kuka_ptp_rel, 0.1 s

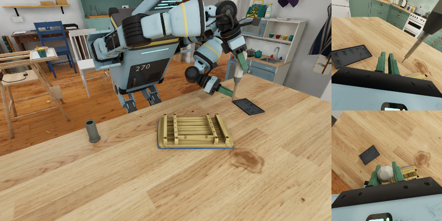R joints 146 -5 -93 53 107 -70 8, 633 129 280, 31 39 -86, 78 -63 0, 30. L joints 145 12 -131 115 -140 101 -37, 591 162 124, 84 46 -29, 50 -86 7, 10. Torso joints 304. Base. Camera 1019 -490 506, -70 46 -55, 56 83 -1

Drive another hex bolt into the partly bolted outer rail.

R: PTP_REL {A1 -0.21, A2 2.82, A3 -0.54, A4 5.57, A5 -1.10, A6 1.34, A7 2.71}
R: GRIP(0.0)
L: PTP_REL {A1 0.67, A2 3.48, A3 0.89, A4 0.14, A5 2.02, A6 -2.83, A7 -1.38}
L: GRIP(9.9)
